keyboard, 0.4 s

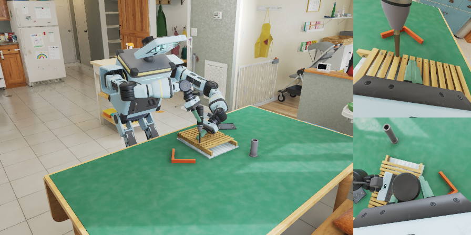R 135 596 1462, 46 86 -23, -45 0 -89, 36. L 130 744 1514, -69 53 -50, -59 0 81, 0. Base. Camera 804, 0 37 93, 100 0 0

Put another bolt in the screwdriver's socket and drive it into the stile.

R> f4 x10
